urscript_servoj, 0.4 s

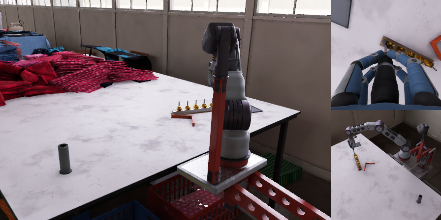R joints 45 45 62 1 73 -142, 814 -489 170, 1 0 -100, -12 99 0, 5, tips 19 -11 146, 18 10 145, -18 10 145, -18 -12 146. Torso joints 297. Base. Camera -368 975 635, 71 -63 -33, -66 -75 2
servoj([0.7780, 0.7807, 1.0810, 0.0139, 1.2739, -2.4706])
rq_move(245)
set_thumb([0.019, -0.011, 0.146])
set_index([0.018, 0.010, 0.145])
set_middle([-0.018, 0.010, 0.145])
set_ring([-0.018, -0.012, 0.146])
set_torso([0.297])
set_base([0.000, 0.000, 0.0000])

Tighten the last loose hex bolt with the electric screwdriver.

servoj([0.7774, 0.7844, 1.0843, 0.0121, 1.2693, -2.4689])
rq_move(255)
set_thumb([0.016, 0.005, 0.138])
set_index([0.026, -0.012, 0.133])
set_middle([-0.010, -0.013, 0.133])
set_ring([-0.010, 0.012, 0.133])
set_base([0.000, 0.000, 0.0001])
